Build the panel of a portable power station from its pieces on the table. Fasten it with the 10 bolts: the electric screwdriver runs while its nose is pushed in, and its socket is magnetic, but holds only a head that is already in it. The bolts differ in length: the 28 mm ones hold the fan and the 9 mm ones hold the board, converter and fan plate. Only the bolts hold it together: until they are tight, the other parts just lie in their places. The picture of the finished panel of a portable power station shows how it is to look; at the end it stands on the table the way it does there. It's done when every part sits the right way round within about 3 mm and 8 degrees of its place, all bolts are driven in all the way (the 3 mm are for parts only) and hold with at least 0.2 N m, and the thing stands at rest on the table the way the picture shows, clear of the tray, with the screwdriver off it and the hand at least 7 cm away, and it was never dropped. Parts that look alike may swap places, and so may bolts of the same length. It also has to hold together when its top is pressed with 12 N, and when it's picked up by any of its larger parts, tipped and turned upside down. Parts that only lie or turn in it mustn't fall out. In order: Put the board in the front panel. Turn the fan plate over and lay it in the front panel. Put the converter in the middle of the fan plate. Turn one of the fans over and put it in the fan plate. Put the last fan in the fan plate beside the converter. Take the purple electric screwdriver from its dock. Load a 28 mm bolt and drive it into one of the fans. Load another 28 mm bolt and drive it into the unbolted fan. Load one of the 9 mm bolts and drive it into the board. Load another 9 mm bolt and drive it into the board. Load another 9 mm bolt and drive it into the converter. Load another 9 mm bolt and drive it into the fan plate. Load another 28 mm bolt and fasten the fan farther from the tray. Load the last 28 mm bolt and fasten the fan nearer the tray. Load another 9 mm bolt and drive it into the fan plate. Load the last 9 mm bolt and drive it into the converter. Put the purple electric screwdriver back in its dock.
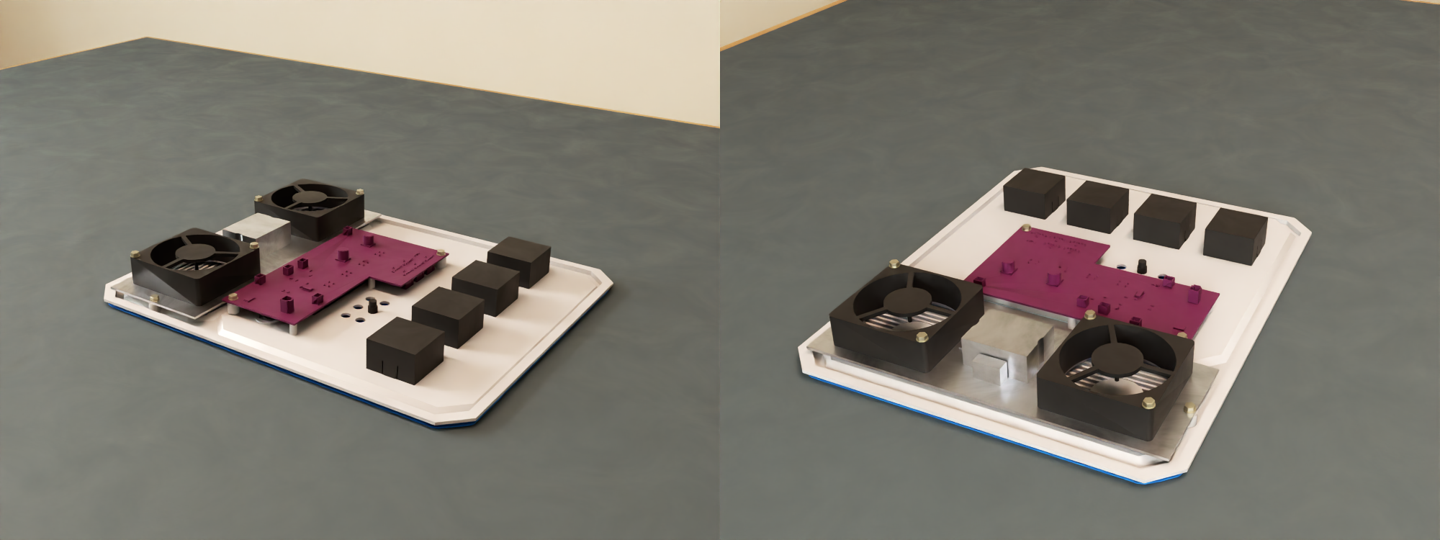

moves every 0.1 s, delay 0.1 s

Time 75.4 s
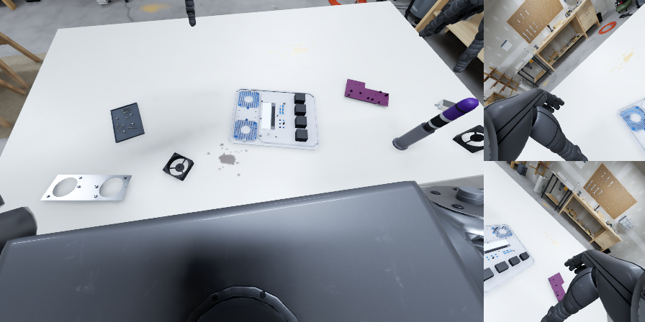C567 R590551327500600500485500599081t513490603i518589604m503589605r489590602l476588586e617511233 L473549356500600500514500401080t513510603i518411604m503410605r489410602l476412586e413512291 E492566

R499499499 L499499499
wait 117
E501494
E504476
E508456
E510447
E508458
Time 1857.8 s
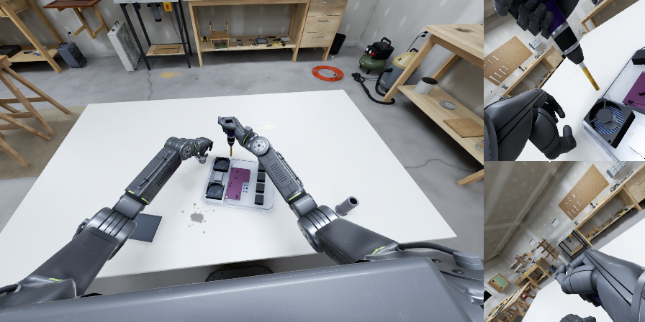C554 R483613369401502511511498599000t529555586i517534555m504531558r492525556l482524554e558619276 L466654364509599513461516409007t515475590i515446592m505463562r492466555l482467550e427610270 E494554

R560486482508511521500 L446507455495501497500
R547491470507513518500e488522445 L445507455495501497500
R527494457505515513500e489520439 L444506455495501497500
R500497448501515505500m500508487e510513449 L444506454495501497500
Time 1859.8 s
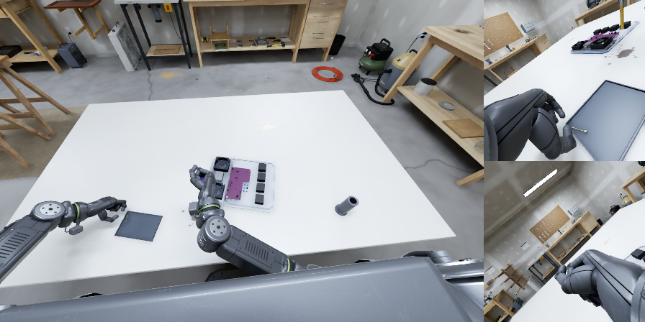C554 R462609319418509557557500582000t529555586i517534555m505531558r493525556l483524554e550624245 L385663305522597491457501410007t515475590i515446592m505463562r492466555l482467550e382585227 E494554

L499509498
hold
hold
R501499499l499511485
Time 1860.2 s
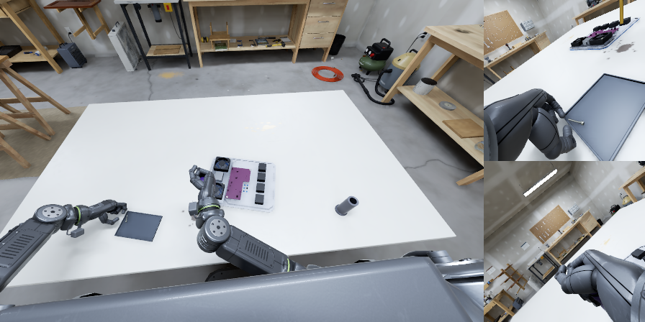C554 R462609319418509557557500582000t529555586i517534555m505531558r493525556l483524554e550624245 L384666304522597490458500409007t515475590i515446592m505463562r492466555l482467550e383588227 E494554

Rt500501499
Rm500508487
L501499499
hold
Rl499511486
hold
Rt499500499
hold
hold
Rl498510486
hold
hold
Rt500500501
Rl499511486
hold
Rt500501500
Rl499511486
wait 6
Rm499508487
Rr500510488l500511486
Rt500501499
hold
hold
hold
Rr499510487
Rl499510486
hold
hold
Rr498510487
L504501498500501500500
L509505495500502500500
L512508494500503500500
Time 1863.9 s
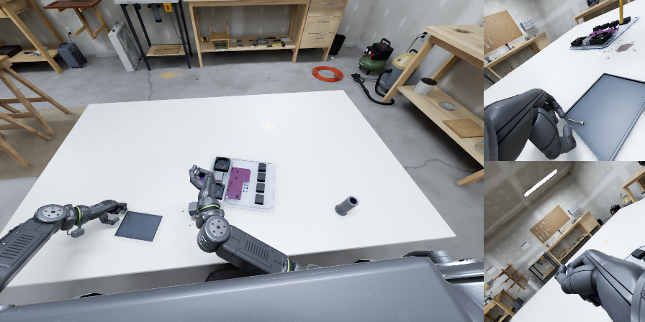C554 R462609319418509557557500582000t529555585i517534555m504531558r492525556l482524554e550624245 L384666304522597490458500409007t515475590i515446592m505463562r492466555l482467550e383588227 E494554

L511509494
L508508496
L505506497
L504505498
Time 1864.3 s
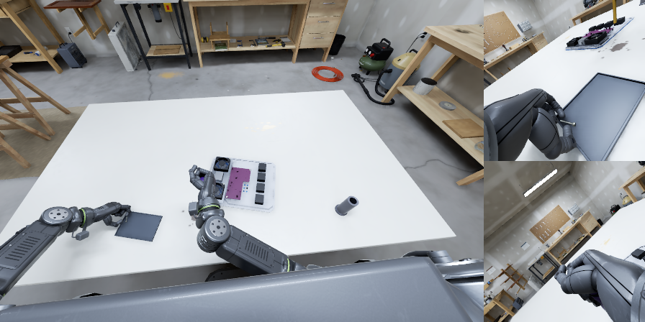C554 R462609319418509557557500582000t529555585i517534555m504531558r492525556l482524554e550624245 L387669303522597489455500411007t515475590i515446592m505463562r492466555l482467550e384590227 E494554

Rm500508487 L503505498
hold
Rr499510487
Ri501505492l499510486 L501502499t500501501
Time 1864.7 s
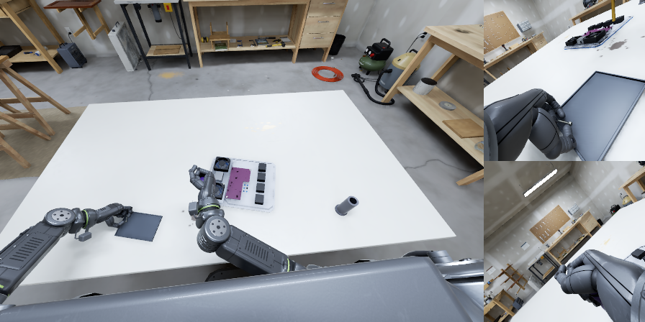C554 R462609319418509557557500582000t529555585i517534555m505531558r492525556l482524554e550624245 L388671302522597489455500411006t515474590i515446592m505463562r492466555l482467550e385591227 E494554

hold
Lt499501501
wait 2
Lt498502501
Rt499501499i500506493 L501501499500501500500t498502502i500499500
Rr499510488
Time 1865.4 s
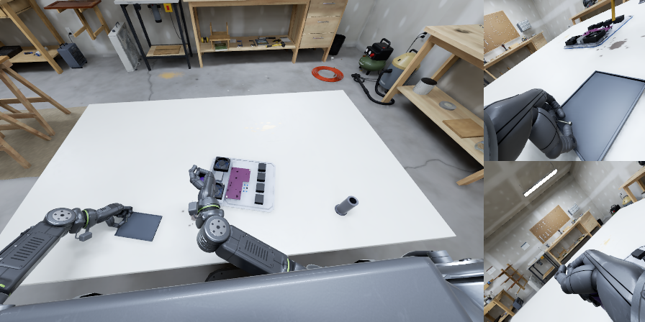C554 R466614316418509556556500583000t529555585i517534554m505531557r493525556l482524554e554630243 L392676299522597489456500410007t515475590i515447591m505463562r492466555l482467550e390596223 E494554

hold
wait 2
Rt499500500 Lt499496500i501505500
Lt499498499i500502499
L501501498t500495498i501504498m500500498r500500498l501500498
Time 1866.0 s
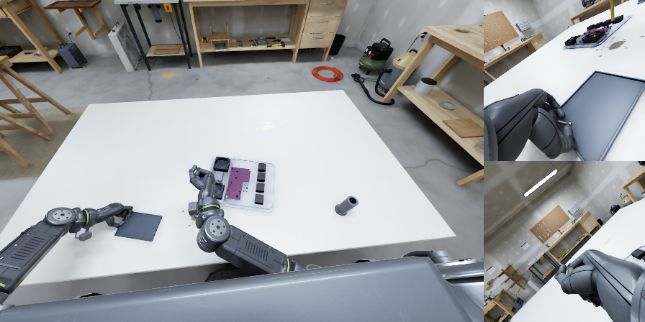C554 R466614316418509556556500583000t529555585i517534554m505531557r493525556l482524554e554630243 L392676299522597489456500410007t515475591i515446591m505463562r492466555l482467550e390596224 E494554

L501500499t499496498i500503498m500500497
Rt500501500m499508488 Lr500500497
Rl499511486 Lm500500497l500500498
Lt499498500m500500497r500500498l500500498
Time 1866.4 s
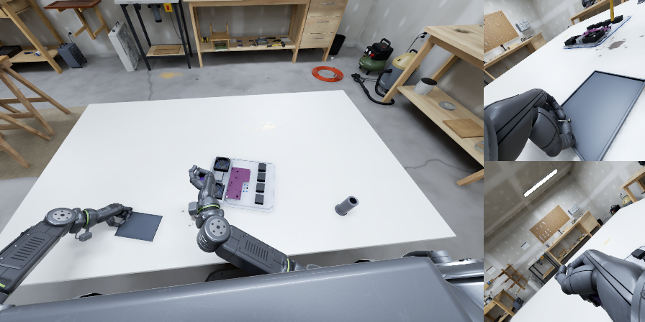C554 R466614316418509556556500583000t529555585i517534554m505531557r493525556l482524554e555630243 L392676299522597489456500410001t516470589i515451590m505463559r492466553l483467548e390596223 E494554

Lt500498500i500502500r500500498
Lt500497500m500500497r500500498l500500498
Lt500497499i500503500r500500498
Lm500500498r500500498l500499498
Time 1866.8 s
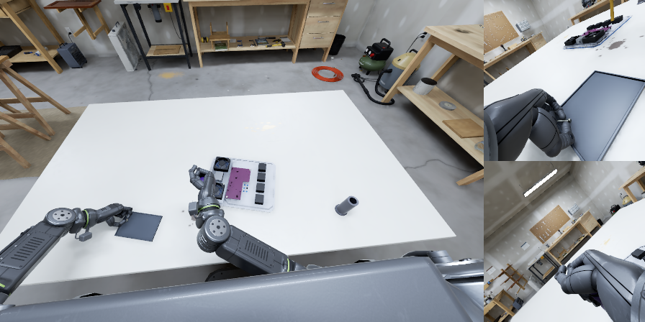C554 R466614316418509556556500583000t529555586i517534554m504531557r493525556l482524554e555630243 L392676299522597489456500410000t515470589i515451590m505463556r492466551l482467546e390596223 E494554

Rm500508488 Lt500497499m500499498r500499498
Lm500499499
Lt500499500m500500501l500499500
Rt500501499 Lt500500501i500500501m500500502r500500501l500500501
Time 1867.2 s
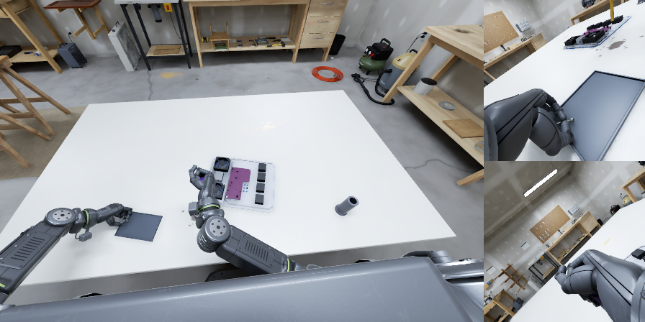C554 R462609319418509557557500582000t529555586i517534554m505531557r493525556l482524554e550624245 L388671302522597489454500411000t515468589i516453590m505463554r492465549l482466544e385591227 E494554

Lm500501503r500500502
Lt500499500i500501500m500500503l500501502
Lt500497499i501503499m500500501l500500501
Lt499498499i500502499
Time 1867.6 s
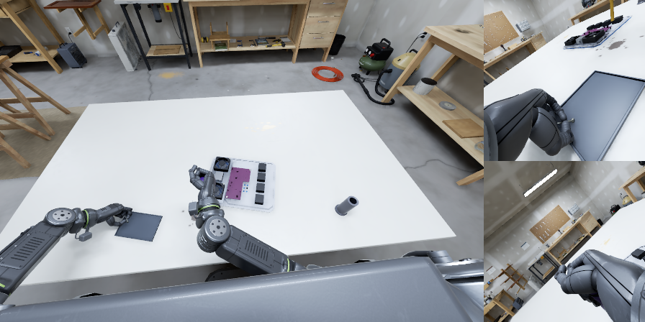C554 R466614316418509556556500583000t529555585i517534554m505531557r493525556l482524554e555630243 L392676299522597489456500410000t515468590i516453591m505463557r492465550l482466546e390596223 E494554

L501500499t500499500i500501500
hold
Lm500500501r500500501
Lm500500502l501500501
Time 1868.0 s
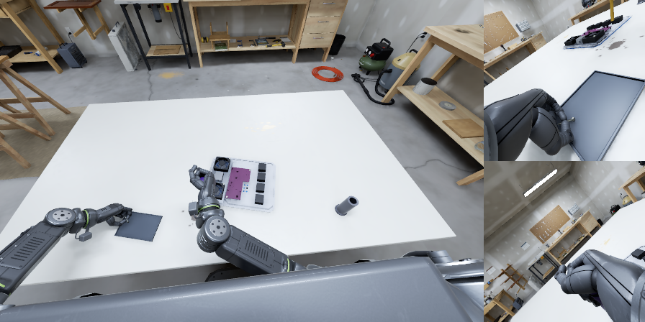C554 R466614316418509556556500583000t529555585i517534554m505531557r493525556l482524554e555630243 L392676299522597489456500410000t515467590i516454591m505463557r492465551l482466546e390596223 E494554

Ri499506494 L501501499i500500501r500500502
Lt499500500m500500502l500501502
Lm500500502r500501502
Rr499510487 Lt500499499i500501499
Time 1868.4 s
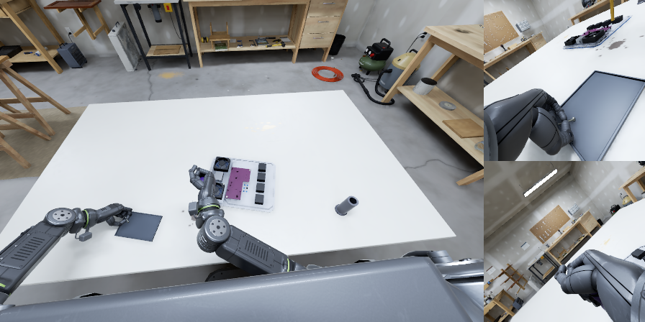C554 R466614316418509556556500583000t529555585i517534555m505531558r493525556l482524554e555630243 L392676299522597489456500410000t515467590i516454591m505463558r492465552l482466547e390596223 E494554

L501500499t500496498i500503498m500500499r500500499l500500499
Lm500500497r500500498l501499498
hold
Lt500497499m500500497r500500498l501499498
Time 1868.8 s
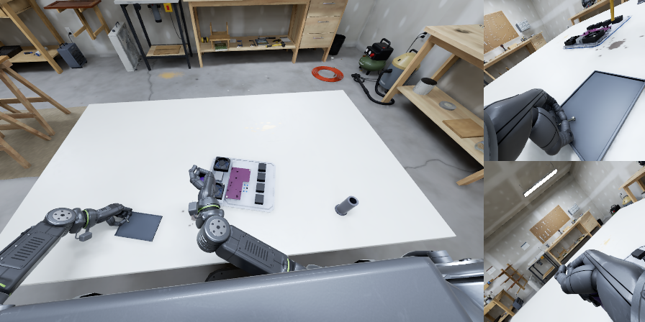C554 R466614316418509556556500583000t529555585i517534555m504531558r493525556l482524554e554630243 L392676299522597489456500410000t515467589i516455591m505463558r492466552l482467547e390596223 E494554

Lr500500498l500500498
Ri500506493 Lm500500498r500500498l500500498
Lm500500498r500500498
Lm500499498l500499499
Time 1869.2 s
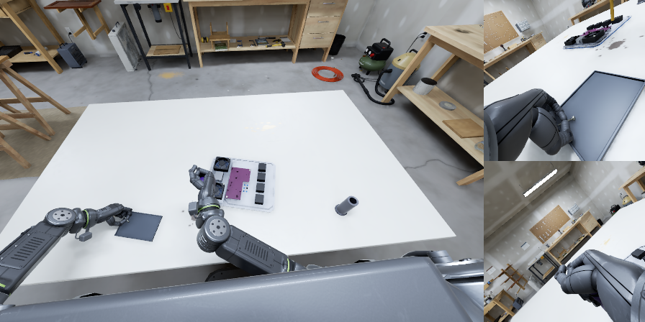C554 R466614316418509556556500583000t529555585i517534555m505531558r493525556l482524554e554630243 L392676299522597489456500410000t515466589i516455591m506463555r492466549l482466544e390596223 E494554

Lr499499499e512516496
Lt500497499l500499499
hold
Lt500497499r500499499
Li501503499
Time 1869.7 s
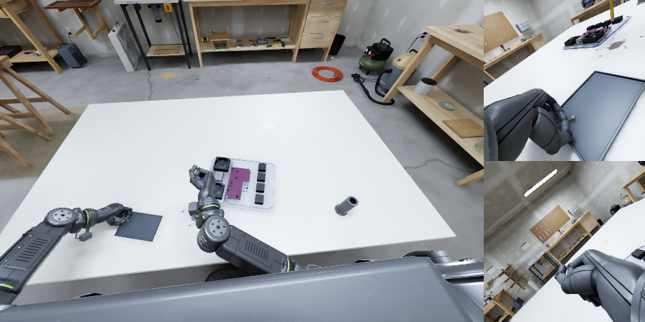C554 R466614316418509556556500583000t529555585i517534555m505531558r493525556l482524554e555630243 L392676299522597489455500411000t515466589i516455591m506462553r491465548l482465543e393600222 E494554

Rl500511485
hold
Lt500497499
Rt499501499 Li500504498
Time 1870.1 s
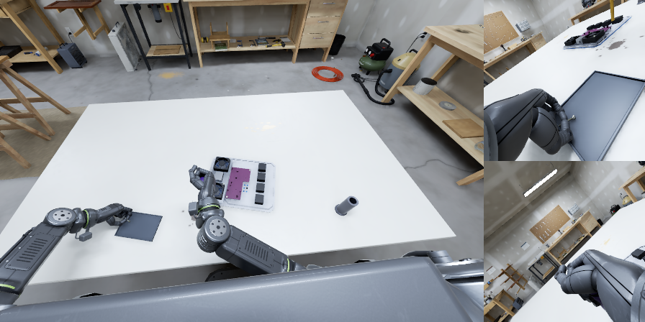C554 R466614316418509556556500583000t529555585i517534555m505531558r493525556l482524554e554630243 L392676299522597489456500410000t515466589i516455591m506462553r492464548l482465543e393600222 E494554

Rl499510485
hold
Li500503498
hold
Lm500500501l500500501
Lr500500501
hold
Rm500507487
Rt500500501
